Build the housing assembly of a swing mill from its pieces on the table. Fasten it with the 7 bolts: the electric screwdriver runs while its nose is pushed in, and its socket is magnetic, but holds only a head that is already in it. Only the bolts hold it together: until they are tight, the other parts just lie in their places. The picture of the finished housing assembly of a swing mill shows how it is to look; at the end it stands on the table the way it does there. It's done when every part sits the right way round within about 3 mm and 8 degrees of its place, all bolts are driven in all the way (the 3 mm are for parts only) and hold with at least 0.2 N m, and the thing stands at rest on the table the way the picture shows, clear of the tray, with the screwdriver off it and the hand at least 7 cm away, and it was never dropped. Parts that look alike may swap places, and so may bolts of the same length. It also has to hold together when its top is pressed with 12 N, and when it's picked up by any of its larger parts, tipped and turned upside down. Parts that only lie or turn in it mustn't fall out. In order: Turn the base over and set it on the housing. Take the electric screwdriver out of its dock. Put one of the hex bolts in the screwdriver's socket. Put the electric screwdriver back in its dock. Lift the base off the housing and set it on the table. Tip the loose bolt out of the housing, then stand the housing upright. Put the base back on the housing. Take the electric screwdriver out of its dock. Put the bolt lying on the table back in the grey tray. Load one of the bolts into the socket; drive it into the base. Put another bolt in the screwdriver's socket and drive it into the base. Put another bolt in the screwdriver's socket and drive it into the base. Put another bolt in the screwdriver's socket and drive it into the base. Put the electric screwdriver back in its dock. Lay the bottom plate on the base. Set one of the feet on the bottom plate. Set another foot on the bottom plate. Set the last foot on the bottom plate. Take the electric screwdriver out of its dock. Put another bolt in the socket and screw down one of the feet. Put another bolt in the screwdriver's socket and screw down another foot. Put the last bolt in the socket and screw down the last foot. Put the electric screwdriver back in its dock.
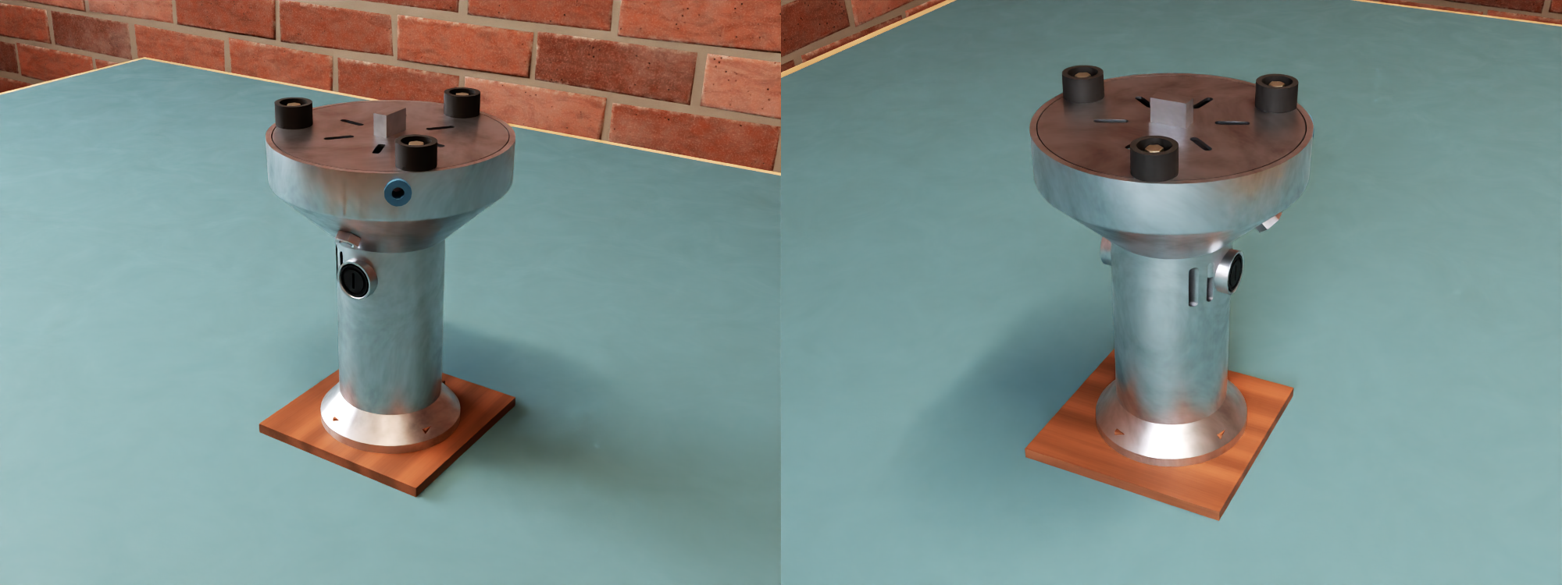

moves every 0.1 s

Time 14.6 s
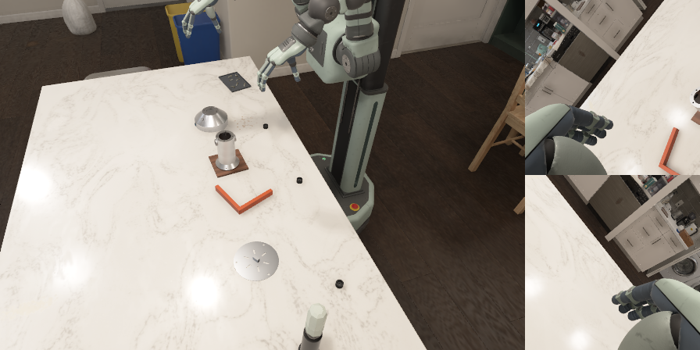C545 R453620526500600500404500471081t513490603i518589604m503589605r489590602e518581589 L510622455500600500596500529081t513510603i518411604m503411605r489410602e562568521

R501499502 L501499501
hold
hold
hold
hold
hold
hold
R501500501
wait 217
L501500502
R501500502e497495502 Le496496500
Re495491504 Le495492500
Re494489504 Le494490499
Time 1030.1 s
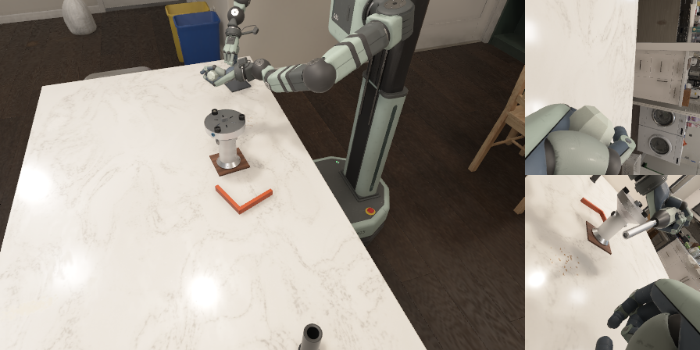C545 R469685595500599486479487403005t514527590i515552592m505536562r492534555e501581639 L448653531413461532548419534000t531449587i516469566m505473563r493477559e539628473

R490520542508488502500 L498535518518493485500
R489521543508488503500 L500536519518493485500
R490522544508489503500 L501535519518493485500
R491521542508489503500 L500533516516494487500r499489481
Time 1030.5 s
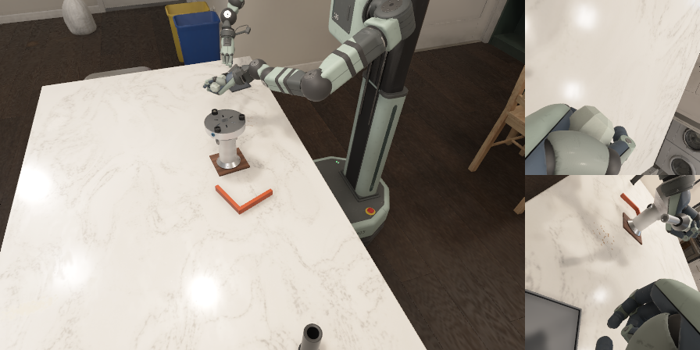C545 R464695614497600498497498400005t514527590i515552592m505536562r492534555e498590642 L446670538404475512526404513000t531449587i516469566m505473563r493477559e540641483

R492519537507489502500 L499530514513495489500
R492517530506491502500 L499526512511496490500t497489494
R495520518504495502500 L500522509510497492500
R499523506 L501518506508497494500
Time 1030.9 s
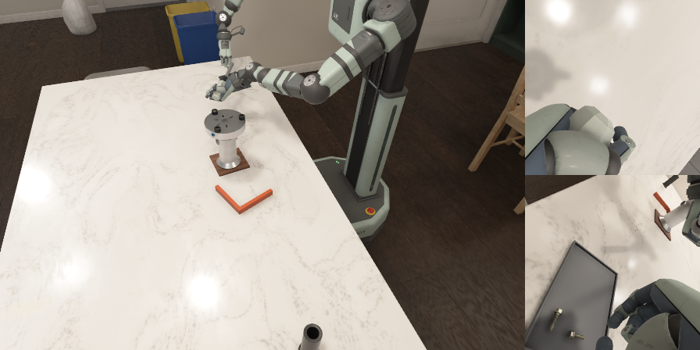C545 R460704628494600506511506401005t514527590i515552592m505536562r492534555e497600643 L445683544401488503512401497000t531449587i516469566m505473563r493477559e541649491

R501519501 L501513505506498495500
R501513499500500500500 L501509504504499496500
R501506499 L501504502503499497500
hold
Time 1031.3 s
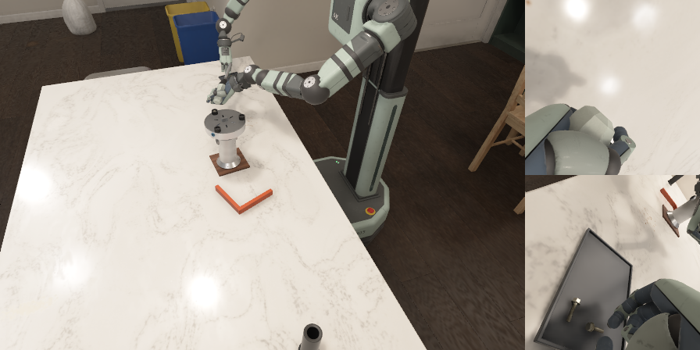C545 R459711629495600506511507401005t514527590i515552592m505536562r492534555e497607644 L445688545400493499507401491000t531449588i516469566m505473562r493477559e541652495

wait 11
Li501494477
hold
hold
hold
hold
hold
hold
R502501497
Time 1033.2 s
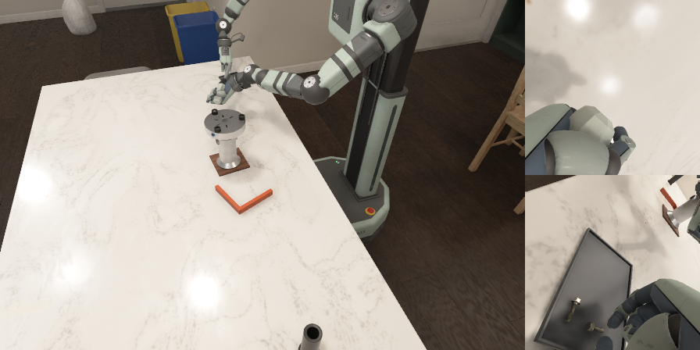C545 R459711628494600506511507401005t514527590i515552592m505536562r492534555e497607644 L444688545400493499507401491000t531449588i517469566m505473562r493477559e541652495

R503504494 Li500494477
R503506493501499500500
R502507495
R501506497
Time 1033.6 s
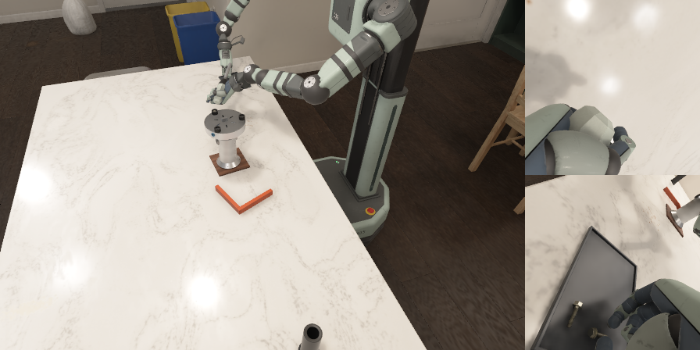C545 R460713626495600507512507401005t514527590i515552592m505536562r492534555e497610642 L444688545400493499507401491000t531449588i517469566m505473562r493477559e541652495

R502504498
R502502499
Lm501489481
hold
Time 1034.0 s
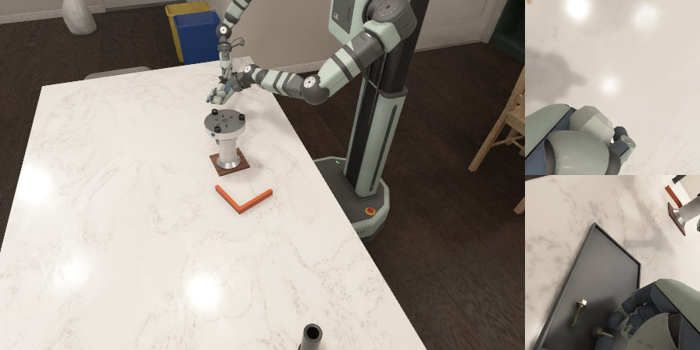C545 R460715626495600507512507401005t514527590i515552592m505536562r492534555e497611642 L444688545400493499507401491000t531449588i517469566m505473563r492477559e541652495

Lr498489481
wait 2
R502499499 Lm500489481r499489481
hold
R502500499
Li500494477
R501501500
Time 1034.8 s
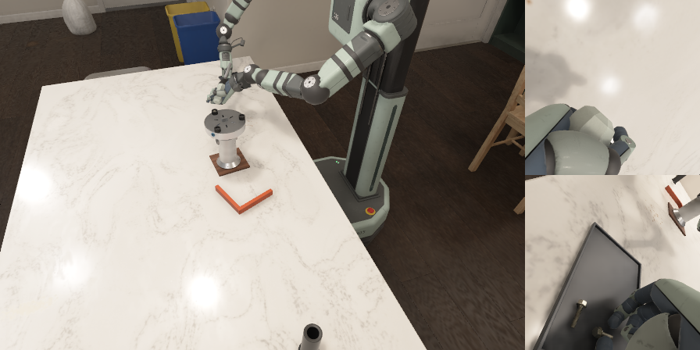C545 R460716626495600507512507401004t514527590i515551591m505536562r492534555e497611642 L444688545400493499507401491000t531449588i517469566m505473563r492477559e541652495

Rt500501500
R502500500t500502500
Rt501504499i501498499m500500499r500500499 Lr500489481
Rt501506498i501495498m500500497r500500497
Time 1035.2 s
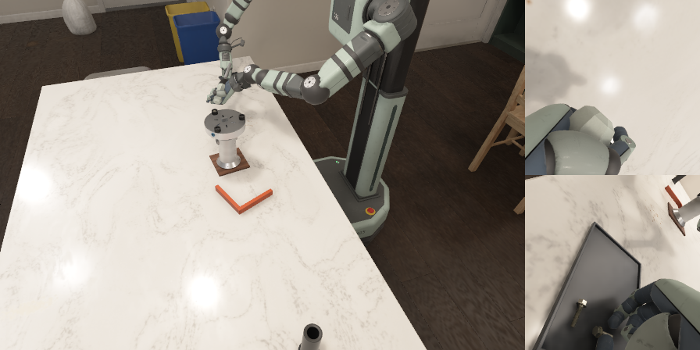C545 R460716626495600507512507401002t515530590i515551591m505537562r492534555e497612642 L444688545400493499507401491000t531449588i517469566m505473563r493477559e541652495

R502501500t501506498i501494498
Rm500500497
Rt500503499m500500497r500500498
Rt499496502i499503503m500500502r500500503
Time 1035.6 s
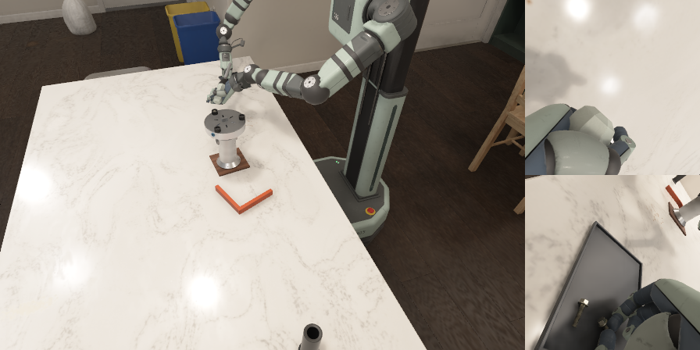C545 R460716626495600507512507401000t515533589i516547589m505537558r492534552e497612642 L445688545400493499507401491000t531449588i517469566m505473562r493477559e541652495

Ri499504503m500500504
Rt500499501i500501502m500500504r500500503 Lr499489481
Rt500504499i500498500m500500499r500501499
Rt501506497r500500497 L501499499
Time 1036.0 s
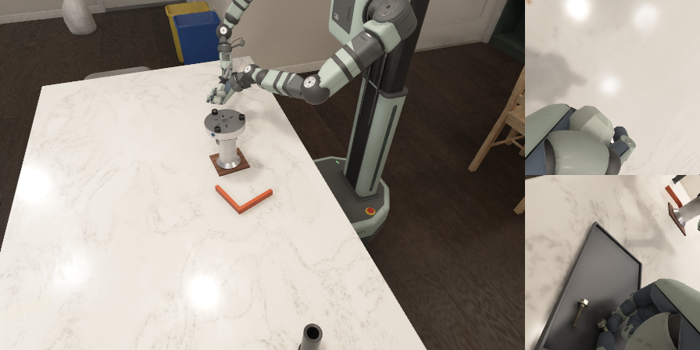C545 R460716626495600507512507401000t515533590i516546590m506536561r492534554e497612642 L444688545400493499507401491000t531449588i517469566m505473563r493477559e541652495

R501499500t501506498i501496499m500500497
Rm500500497r500500498
Ri501496498r500500498
R502499499t500505498i500495498m500500497r500500498
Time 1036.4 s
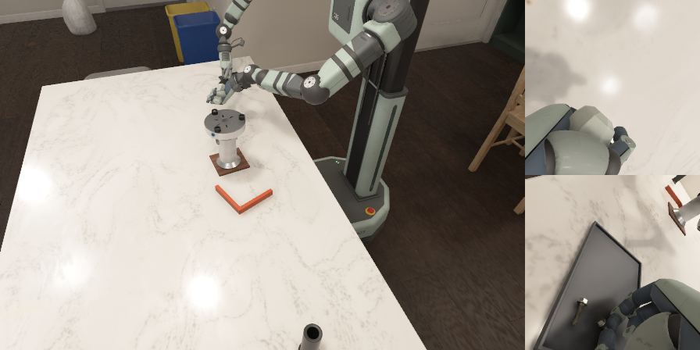C545 R460716626495600507512507401000t515534590i516546591m506536558r492534551e497612642 L444688545400493499507401491000t531449588i517469566m505473563r493477559e541652495

Rr500500498
Rm500500497r500500498
Rt501504498i501496498
Rt500501499i500499499m500500501r500500501
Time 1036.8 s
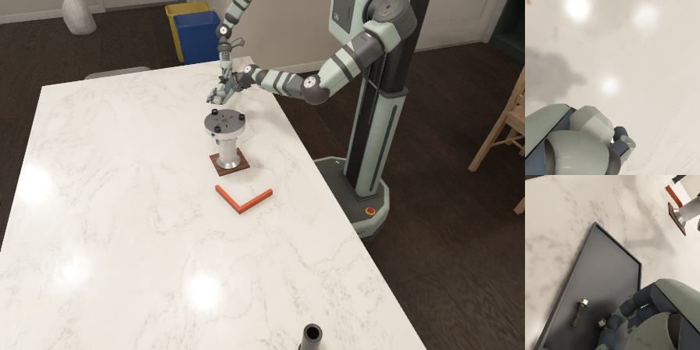C545 R460716626495600507512507401000t515534590i516546591m506536555r492534549e497612642 L444688545400493499507401491000t531449588i517469566m505473563r493477559e541652495

Rt500499500i500501500
hold
Rt500499500i500501500
Rt500499500i500502500
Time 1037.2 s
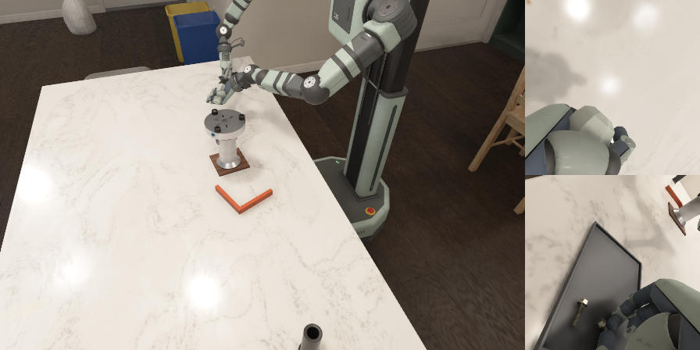C545 R460716626495600507512507401000t515533590i516546590m506536557r492534551e497612642 L444688545400493499507401491000t531449588i517469566m505473563r493477559e541652495

Rt500497500i499504500
Rt500497500i499504500
Ri499504501
Ri499503501
hold
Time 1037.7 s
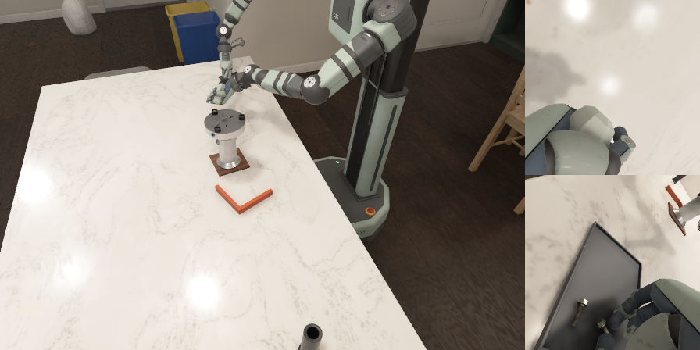C545 R460716626495600507512507401002t515530590i515551590m506536557r492534551e497612642 L444688545400493499507401491000t531449588i517469566m505473563r493477559e541652495

hold
Lm500489482
hold
Rt500500501i500501502m500500506r500500505
Rt500501500i500501501
Rt500503499i500498500m500500503r500500503
Rt501506497i501496498m500500498r500500498
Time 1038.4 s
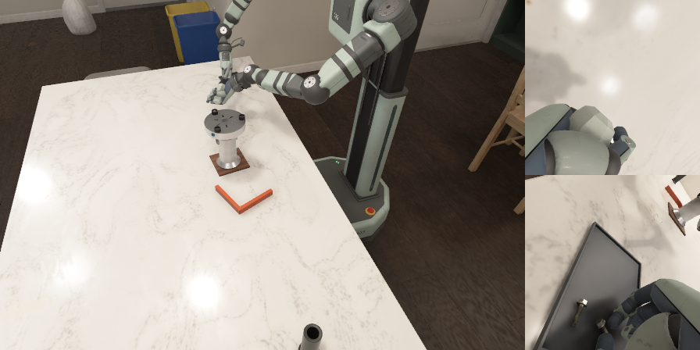C545 R460716626495600507512507401000t515530590i515551591m506536562r492534555e497612642 L444688545400493499507401491000t531449588i517469566m505473563r493477559e541652495

Rt500504498i500497499
Rt500504499i500496499m500500497
Rt500503499i500497499m500500497r500500498
Rr500500498
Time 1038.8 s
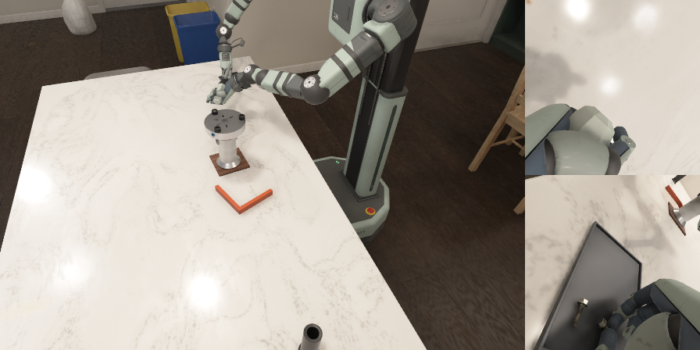C545 R460716626495600507512507401000t515534588i516548590m506536558r492534552e497612642 L444688545400493499507401491000t531449588i517469566m505473563r493477559e541652495

Rt501504499i501496499m500500497r500500498
R501500499r500500498
R502501500m500500497r500500498
R502501500t500505498r500501498
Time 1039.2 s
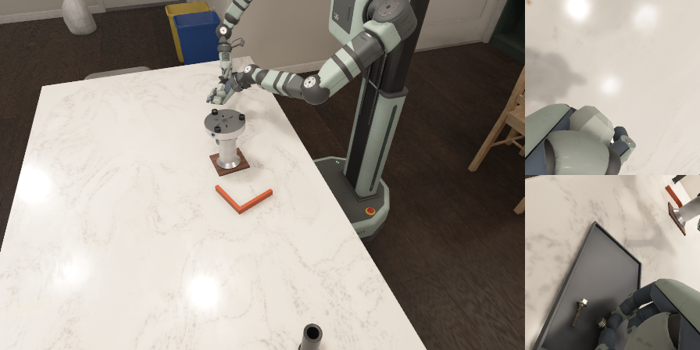C545 R460716626494600507512507401000t515534589i516547590m506536555r492534550e497612642 L445688545400493499507401491000t531449588i517469566m505473563r493477559e541652495

R502500500m500501498r500501498
hold
Ri500496498r500501499
Rt501505497r500501499
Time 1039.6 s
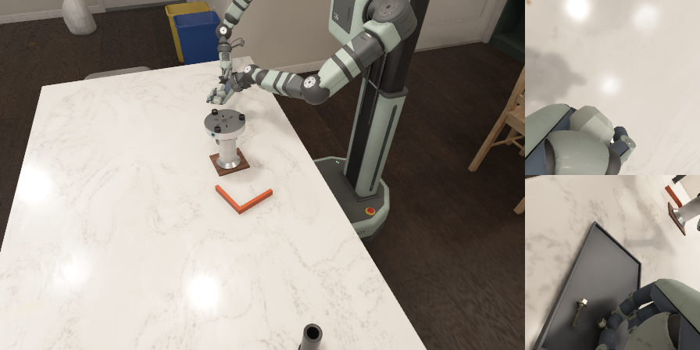C545 R459716626495600507512507401000t515534589i516547590m506537553r492535548e497612642 L444688545400493499507401491000t531449588i517469566m505473563r493477559e541652495

Rm500501500
Rr500501499
hold
Re497511488
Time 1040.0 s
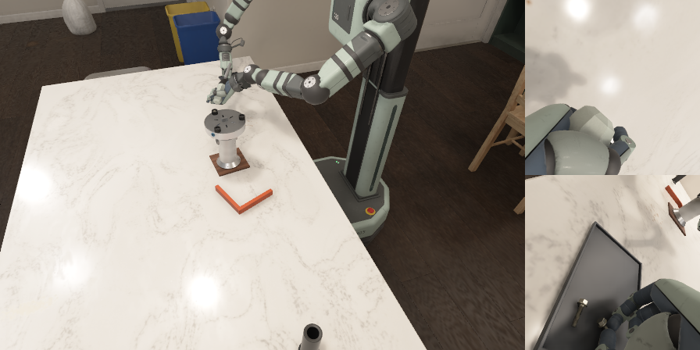C545 R460716626495600507512507401000t515534589i516547590m506538553r492536547e497612642 L444688545400493499507401491000t531449588i517469566m505473563r493477559e541652495

Rt501507496i501495498
R502497499t501510494i501492496
R502494500t501511494
R501491500i502491495
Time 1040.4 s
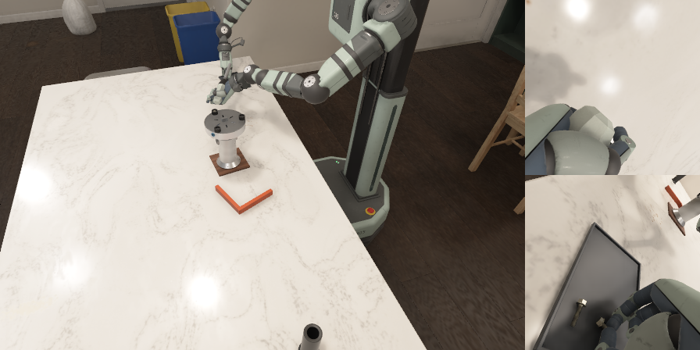C545 R460715626495600507512507401000t515536589i516547590m506538553r492536547e496613639 L444688545400493499507401491000t531449588i517469566m505473563r493477559e541651495

R501491499
R502493499 Lm500489481
hold
hold
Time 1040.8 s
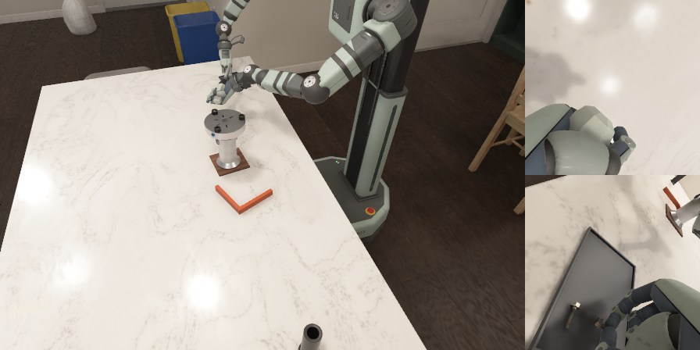C545 R460713626495600507512507401000t515536589i517547591m506538553r492536547e495610638 L444688545400493499507401491000t531449588i517469566m504473563r493477559e541651495

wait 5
Rt502509494
hold
hold
hold
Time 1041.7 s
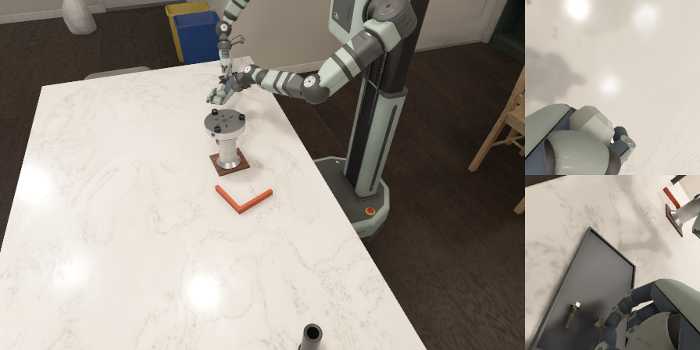C545 R460713626495600507512507401000t515536589i517547591m506538553r492536547e495610638 L444688545400493499507401491000t531449588i517469566m504473563r493477559e541651495

R502493499
R502485500
R503481496500505500500
R504480492500514500500
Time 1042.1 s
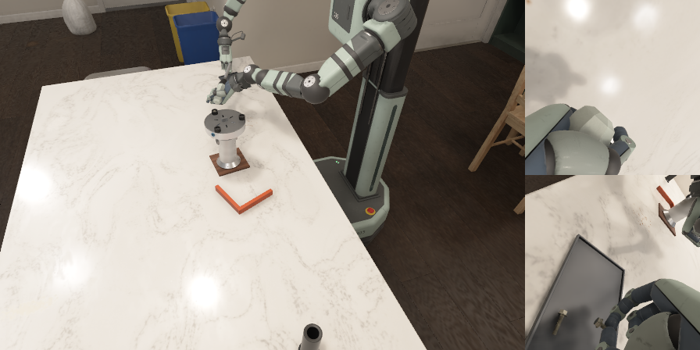C545 R460708626495600507508507401000t515536589i517547591m506538553r492536547e495604638 L444688545400493499507401491000t531449588i517469566m504473563r493477559e541651495

R506480488500521500500 Lr498489481
R508481486500525500500
R509481486500526500500
R508480487500526500500
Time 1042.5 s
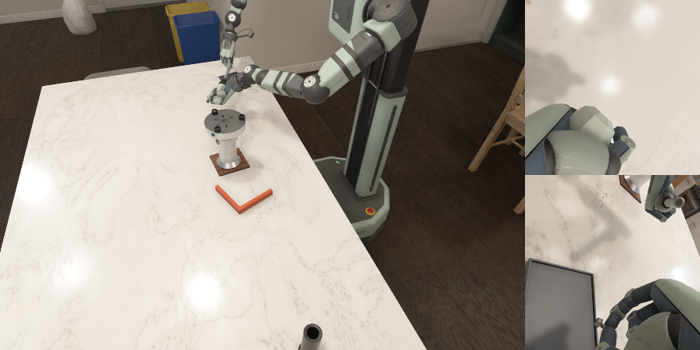C545 R463699620498600508468507406000t515536589i517547591m506538553r492536547e496590635 L444688545400493499507401491000t531449588i517469566m504473563r492477559e541651495

R507479487500527500500
R507480486501527500500 Lr499489481
R507480485501526500500
R506480486500527500500 Lr500489482
